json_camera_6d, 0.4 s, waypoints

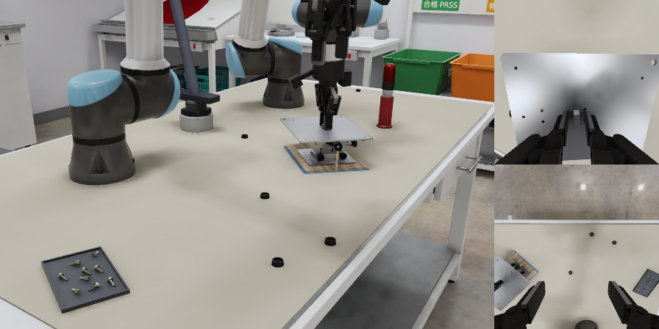R 141 -186 869, -1 94 34, -56 28 -78, 85. L 196 -114 1274, 2 92 40, -17 -39 90, 24. Camera 433, 0 -94 -34
{"right": {"position": [0.141, -0.186, 0.869], "rotation": [0.832, 0.198, -0.519, -0.555, 0.276, -0.784], "gripper": 0.085}, "left": {"position": [0.196, -0.114, 1.274], "rotation": [-0.985, 0.085, -0.153, -0.174, -0.389, 0.905], "gripper": 0.024}}

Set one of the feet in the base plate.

{"right": {"position": [0.140, -0.097, 0.867], "rotation": [0.831, 0.196, -0.520, -0.556, 0.276, -0.785], "gripper": 0.045}, "left": {"position": [0.195, -0.120, 1.272], "rotation": [-0.984, 0.085, -0.154, -0.175, -0.390, 0.904], "gripper": 0.024}}
